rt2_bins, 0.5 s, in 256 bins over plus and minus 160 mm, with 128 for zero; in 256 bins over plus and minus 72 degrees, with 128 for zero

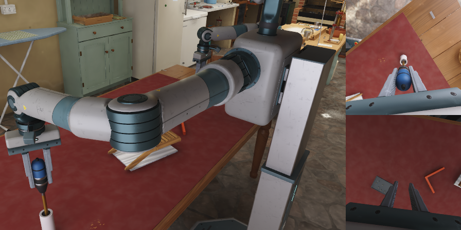R 500 -388 986, 2 0 -100, -2 100 0, 36. L 410 690 1001, 0 0 -100, 45 89 0, 36. Camera -262 1065 1594, 48 -75 -46, -82 -56 6

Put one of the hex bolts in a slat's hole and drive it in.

0 149 111 105 127 124 64 199 147 52 148 128 128 79 255
